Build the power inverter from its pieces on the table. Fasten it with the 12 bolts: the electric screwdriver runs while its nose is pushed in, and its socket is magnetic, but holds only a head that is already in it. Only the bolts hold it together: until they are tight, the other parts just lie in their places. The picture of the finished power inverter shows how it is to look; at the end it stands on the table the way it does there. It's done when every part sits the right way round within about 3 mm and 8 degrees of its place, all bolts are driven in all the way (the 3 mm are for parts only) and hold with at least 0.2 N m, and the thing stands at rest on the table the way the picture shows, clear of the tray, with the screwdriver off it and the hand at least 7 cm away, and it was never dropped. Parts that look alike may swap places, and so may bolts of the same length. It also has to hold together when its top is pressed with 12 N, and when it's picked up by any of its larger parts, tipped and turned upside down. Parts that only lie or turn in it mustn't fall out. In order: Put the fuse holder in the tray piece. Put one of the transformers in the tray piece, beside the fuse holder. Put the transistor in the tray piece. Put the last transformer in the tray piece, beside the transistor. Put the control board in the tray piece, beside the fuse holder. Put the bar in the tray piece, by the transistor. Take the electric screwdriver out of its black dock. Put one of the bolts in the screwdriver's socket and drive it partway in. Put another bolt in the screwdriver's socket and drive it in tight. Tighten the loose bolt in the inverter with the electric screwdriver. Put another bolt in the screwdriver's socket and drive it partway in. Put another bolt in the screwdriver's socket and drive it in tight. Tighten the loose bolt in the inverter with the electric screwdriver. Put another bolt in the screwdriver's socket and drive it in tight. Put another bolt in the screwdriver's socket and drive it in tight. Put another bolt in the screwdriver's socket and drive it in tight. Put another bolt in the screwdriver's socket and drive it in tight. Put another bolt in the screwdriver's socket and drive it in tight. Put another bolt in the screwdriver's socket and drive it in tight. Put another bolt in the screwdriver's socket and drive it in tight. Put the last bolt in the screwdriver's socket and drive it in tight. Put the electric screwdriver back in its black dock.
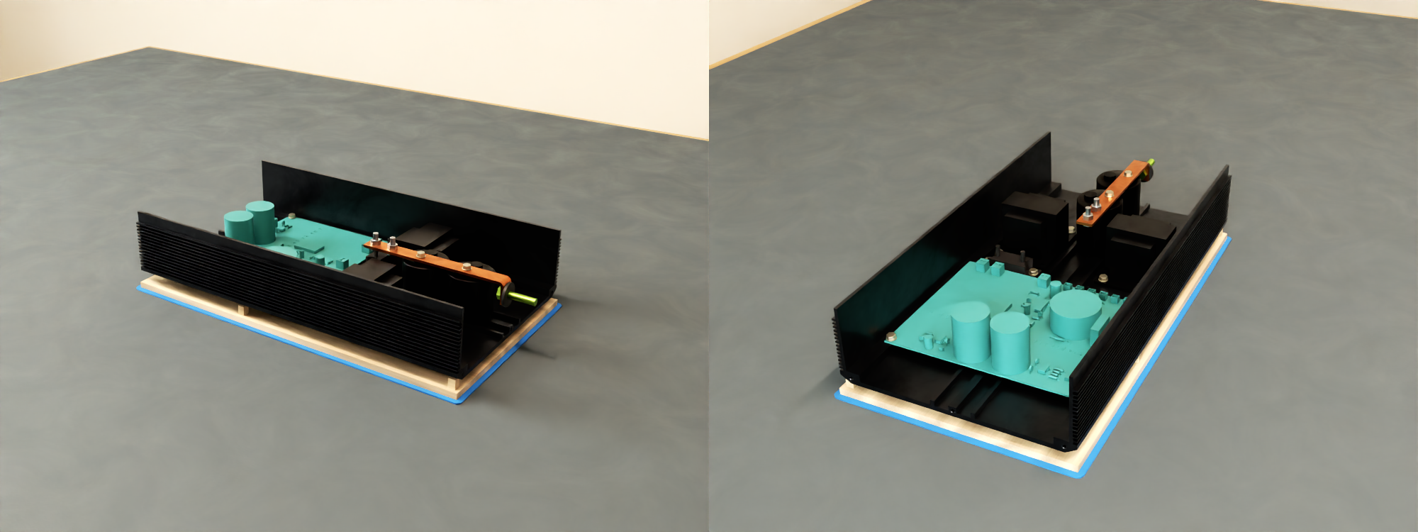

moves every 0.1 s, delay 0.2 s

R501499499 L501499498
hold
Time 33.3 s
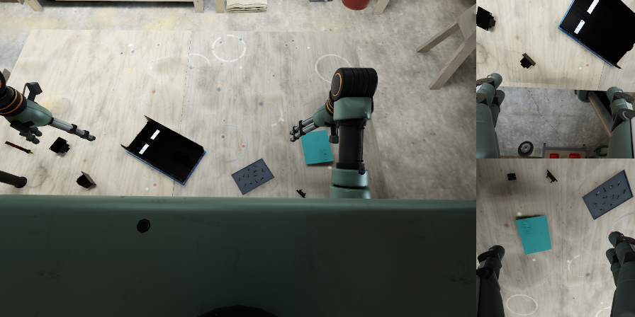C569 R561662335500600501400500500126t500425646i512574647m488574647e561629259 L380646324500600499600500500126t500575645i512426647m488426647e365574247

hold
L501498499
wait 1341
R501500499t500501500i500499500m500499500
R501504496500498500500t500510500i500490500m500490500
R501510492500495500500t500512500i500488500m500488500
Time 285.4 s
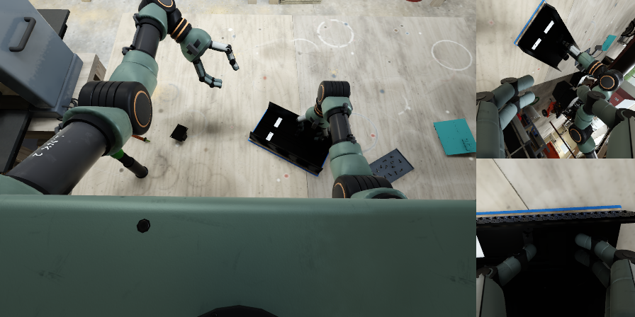C569 R568694355501600500587499451048t500466645i512532647m488532647e565624276 L491642374569566470572437528054t500536645i512465646m488466646e446594311

R500478498
hold
hold
hold
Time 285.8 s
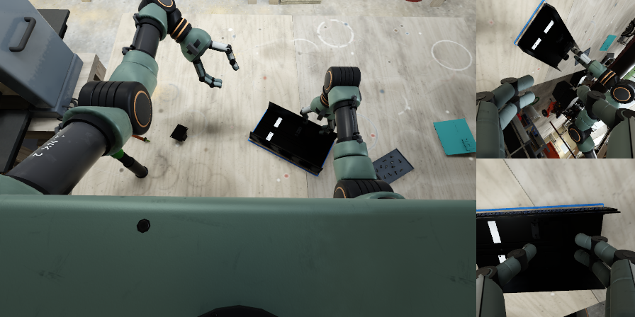C569 R568683355501600500587499451048t500467645i512532647m488532647e565624275 L491642374569566470572437528054t500536645i512465646m488466646e446594312

hold
hold
hold
hold
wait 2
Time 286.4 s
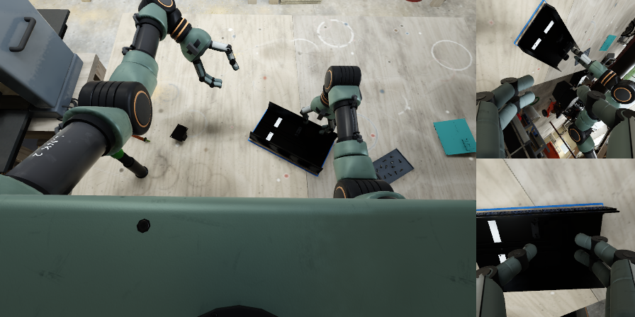C569 R568683355501600499587499451048t500467645i512532647m488532647e565624275 L491642374569566470572437528054t500536645i512465646m488466646e446594311

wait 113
Rt500499500i500501500m500501500
Rt500491503i500508502m500508502
Rt500481504i500522503m500522503
Rt500465501i500534501m500530501
Rt500467498i500533498m500529499
Rm500522497
Rt500489497
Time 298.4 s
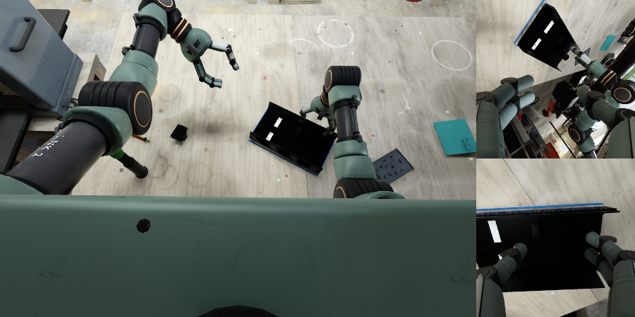C569 R568683355501600500587499451100t500440649i512559650m488557650e565624275 L491642374569566470572437528054t500536645i512465646m488466646e446594311

Rm500506498
Rt500499499
hold
R502499499500501500500t500506500i500495500m500494500
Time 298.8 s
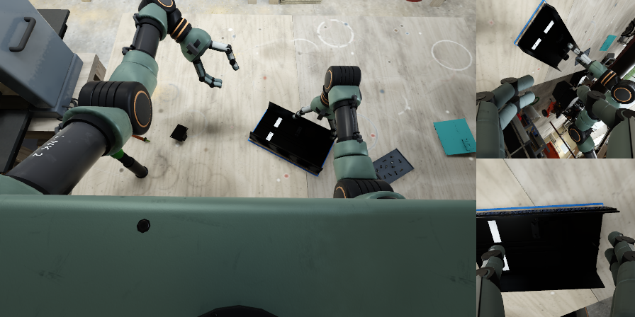C569 R568683355501600500587499451126t500424646i512573647m488573647e565624275 L491642374569566470572437528054t500536645i512465646m488466646e446594311

R508500497500504500500t500512500i500488499m500488500
R517502495499508500500t500512500m500488500
R528504493499513500500t500510499i500490499m500489499
R538506492500518500500t500507500i500489500m500489500
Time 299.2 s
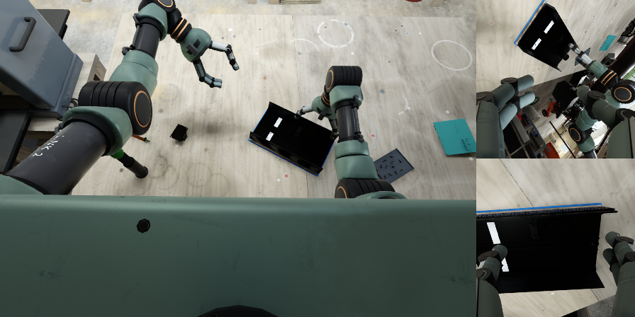C569 R571684355501600499585499447113t500434646i512564647m488564647e568624275 L491642374569566470572437528054t500536645i512465646m488466646e446594311

R544507490500522500500t500505500i500488500m500488500
R546507490500523501500t500505500i500488500m500488500
R546508490500524501500t500506499i500488496m500488495
R547509490500525500500t500508499i500488491m500488490
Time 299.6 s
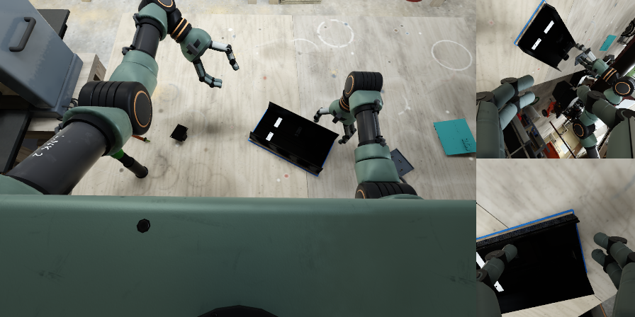C569 R587687351500600498566498425091t500443646i512551647m488551647e581622272 L491642374569566470572437528054t500536645i512465646m488466646e446594311

R546509489500525499500t500509500i500487485m500487485
R545509489501525499500t500509497i500488488m500489489
R542508488501523499500t500510494i500489493m500489494
R534506489501519500500t500509490i500490498m500490498
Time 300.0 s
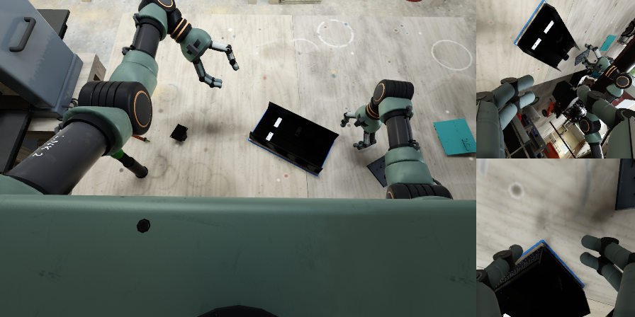C569 R608691347499600498534498406064t500452645i512534635m488533634e593618271 L491642374569566470572437528054t500536645i512465646m488466646e446594311

R522503493501513500500t500513487i500494499m500494499
R512501496501507499500t500511490i500495499m500495499
R504499498501503499500t500508495i500496500m500497500
R500499498t500506498i500497500
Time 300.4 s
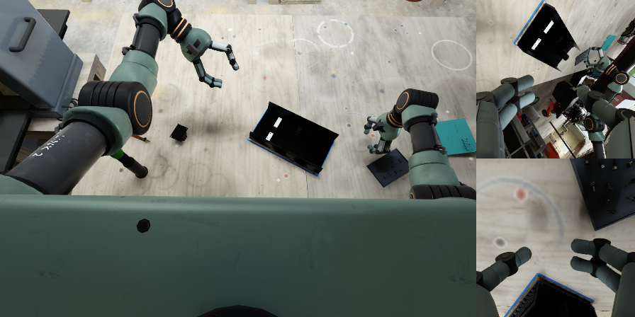C569 R621694344499600500509500400039t500467633i512524631m488523631e599616270 L490642374569566470572437528054t500536645i512465646m488466646e446594312

Rt500505500
Rt500504500
Rt500506499i500498499m500498499
Rt500508497i500495498m500495498 B499498500
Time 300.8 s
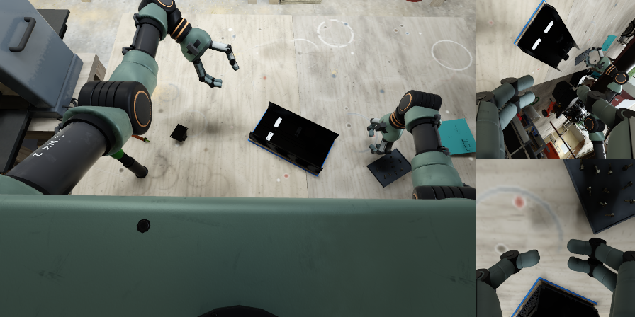C569 R622694344499600500508500400028t500475629i512521631m488521631e599616270 L491642374569566470572437528054t500536645i512465646m488466646e446594311

Rt500509496i500493497m500493497 B497492500
Rt500499501i500502501m500501501 B493483500
B489473500
B485465500
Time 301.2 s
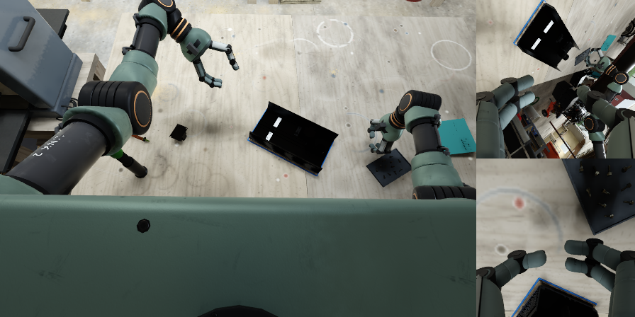C569 R622694344500600500508500400015t500484626i512516628m488516629e602616268 L491642374569565470572436528054t500536645i512465646m488466646e449594310

B482457500
Rm500501500 B480451500
B478445500
B477442500
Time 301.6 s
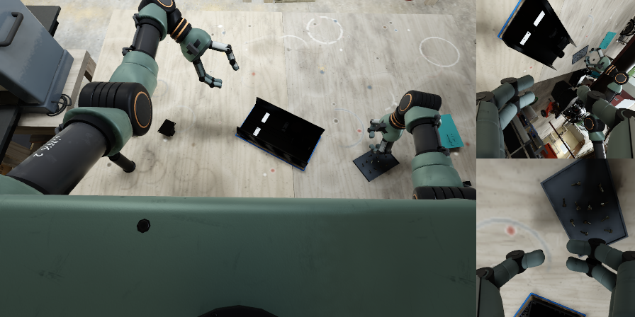C569 R622694343500600500508500400024t500479629i512520631m488520631e603616268 L491642374569565470572437528054t500536645i512465646m488466646e450594310

B476439500
B475438500
B474437500
B474437500
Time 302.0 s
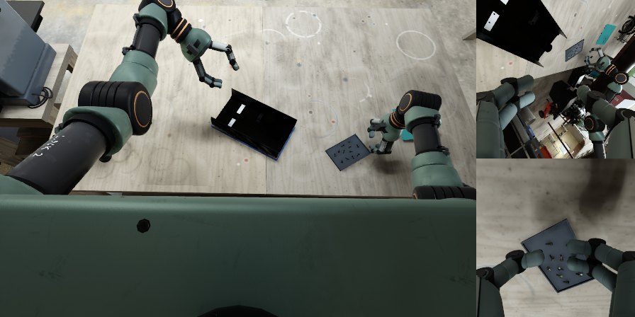C569 R622694344499600500508500400024t500479629i512520631m488520631e603616268 L491642374569566470572437528054t500536645i512465646m488466646e449594310

B476440500
B476442500
B478448500
B481455500
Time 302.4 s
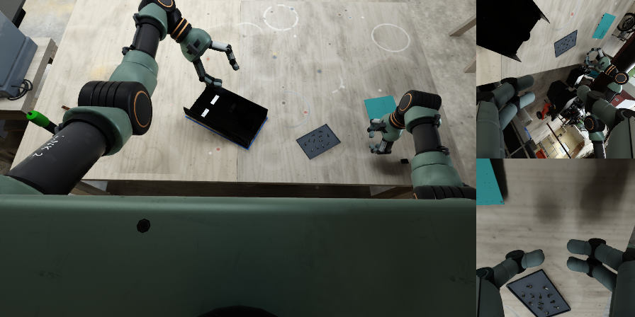C569 R622694344499600500508500400024t500479629i512520631m488520631e602616269 L490642374569566470572437528054t500536645i512465646m488466646e449594311

B484460500
B488468501
B491477500
B494487500
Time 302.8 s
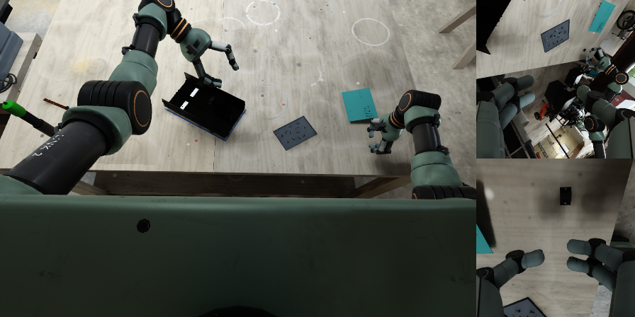C569 R621694344499600500508500400024t500479629i512520631m488520631e599616270 L490642374569566470572437528054t500536645i512465646m488466646e446594312

hold
hold
hold
hold
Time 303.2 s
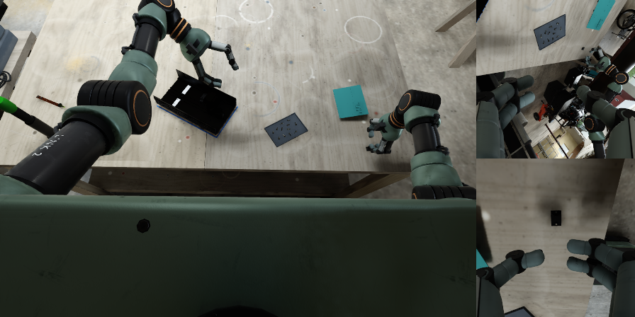C569 R621694344499600500508500400024t500479629i512520631m488520631e598616270 L490642374569566470572437528054t500536645i512465646m488466646e444593312

hold
hold
hold
hold
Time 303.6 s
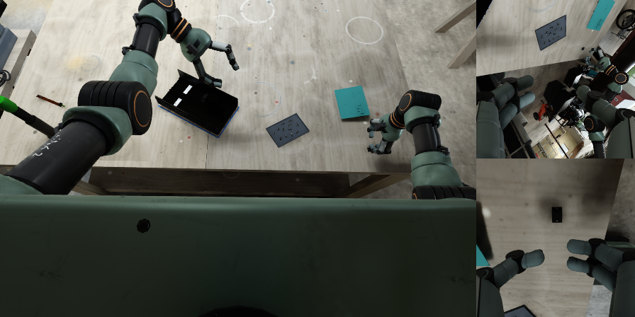C569 R622694344499600500508500400024t500479629i512520631m488520631e599616270 L491642374569566470572437528054t500536645i512465646m488466646e446594311

hold
hold
hold
hold
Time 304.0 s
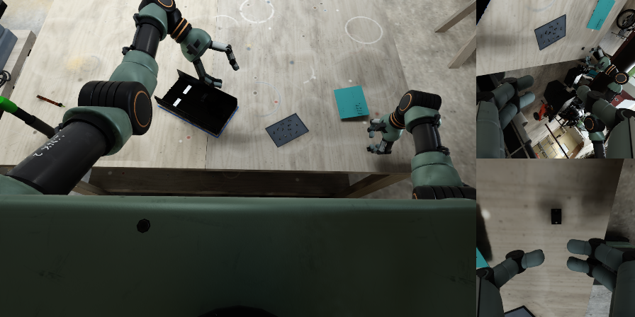C569 R622694344500600500508500400024t500479629i512520631m488520631e599616270 L491642374569566470572437528054t500536645i512465646m488466646e446594311

hold
hold
hold
hold
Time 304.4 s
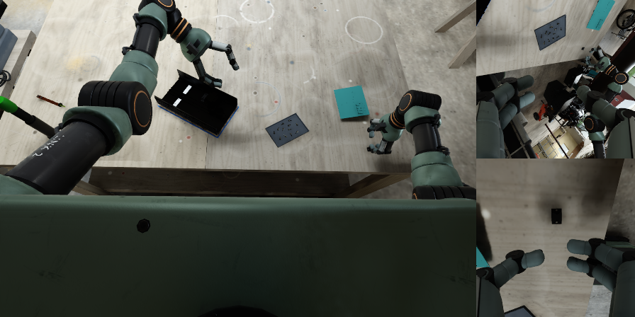C569 R622694344499600500508500400024t500479629i512520631m488520631e599616270 L491642374569566470572437528054t500536645i512465646m488466646e446594311

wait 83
R500498499500498500500
R500498499500493499500
R501499499500485499500
R501499499500474499500
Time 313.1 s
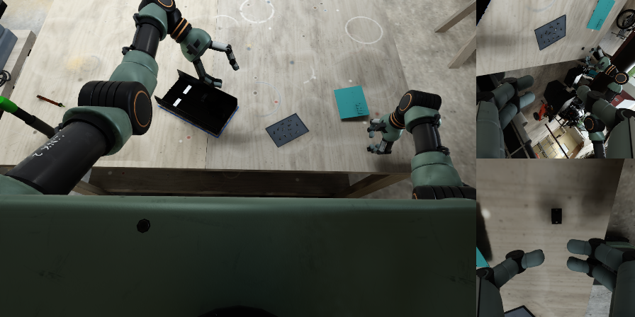C569 R622694344500600500511500401024t500479629i512520631m488520631e599616270 L491642374569566470572437528054t500536645i512465646m488466646e446594311

R502498499500466498500
R503498498499461498500
R503499498499458498500
R504498499499457497500
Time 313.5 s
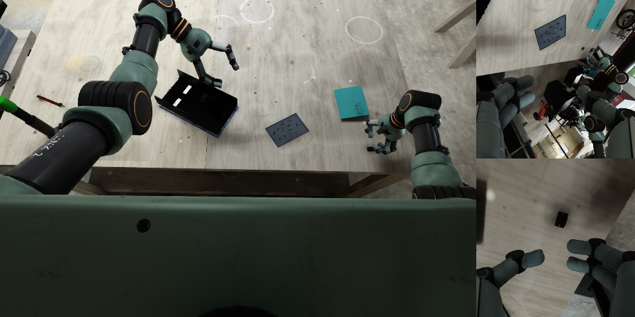C569 R623694344502600500550499413024t500479629i512520631m488520631e599616270 L491642374569566470572437528054t500536645i512465646m488466646e446594311

R504498499498458497500
R504498499498457498500
R503499499497457498500
R504499499497457497500
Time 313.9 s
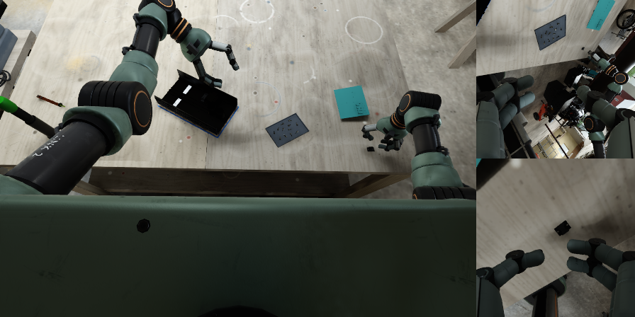C569 R625694344506600499592495460024t500479629i512520631m488520631e599616270 L491642374569566470572437528054t500536645i512465646m488466646e446594312

R503498499497457498500
R503498498496457498500
R504499499496458498500
R504499499496457498500
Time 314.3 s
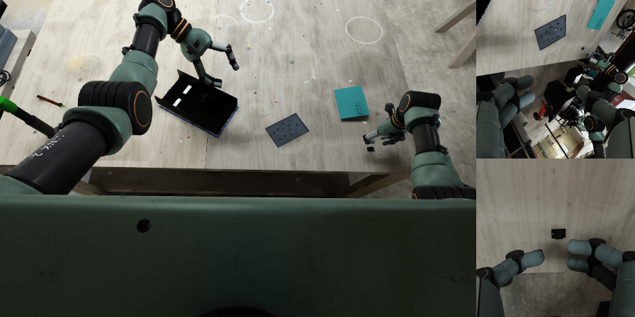C569 R627694344509600499597491524024t500479629i512520631m488520631e599616269 L491642374569566470572437528054t500536645i512465646m488466646e446594311

R504499499495457497500
R503499499495458497500
R502498499495460498500
R503498498495463498500
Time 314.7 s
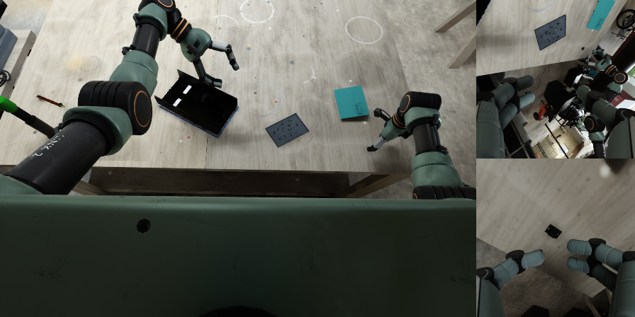C569 R629694344513599500563492577024t500479629i512520631m488520631e599616270 L490642374569566470572437528054t500536645i512465646m488466646e446594311

R503498498496470498500
R501499499497480499500
R500499499499490499500
hold
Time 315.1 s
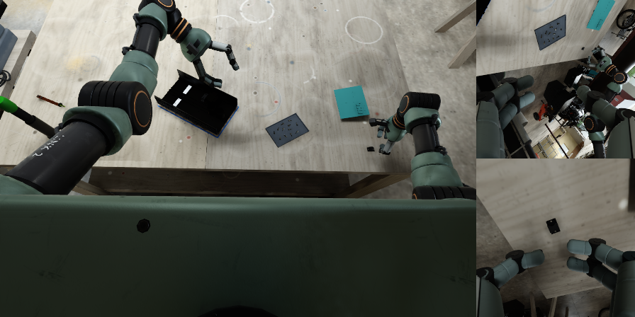C569 R631694344516599500517497598024t500479629i512520631m488520631e599616270 L491642374569566470572437528054t500536645i512465646m488466646e446594311

R499498499500499500500
hold
hold
hold
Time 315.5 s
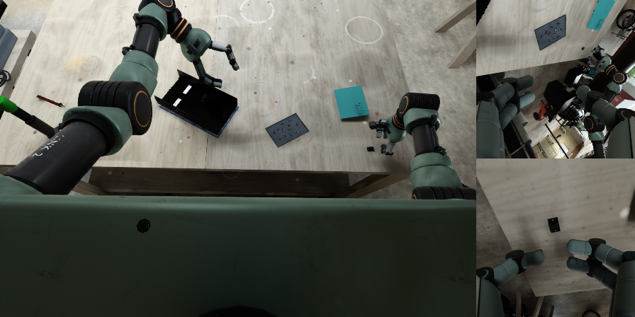C569 R631694344516599500511498599024t500479629i512520631m488520631e599616269 L491642374569566470572437528054t500536645i512465646m488466646e446594311

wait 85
R499500499
R499503499500500499500
R497508499500500498500
R496514499500500497500
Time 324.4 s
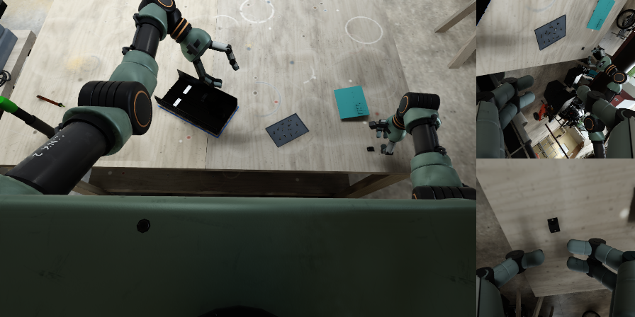C569 R631695344517599500512498599024t500479629i512520631m488520631e599616270 L491642374569566470572437528054t500536645i512465646m488466646e446594312

R496518499500500497500
R498520499500500497500
R500519499500500497500
R501515499
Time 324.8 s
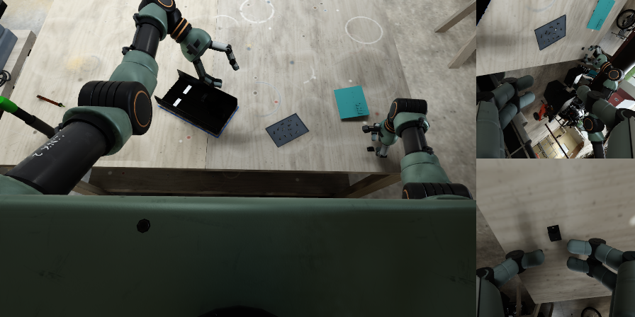C569 R630703344521598500512498599024t500479629i512520631m488520631e595617273 L491642374569566470572437528054t500536645i512465646m488466646e446594311

R501510499
R500505499
R499501499
hold
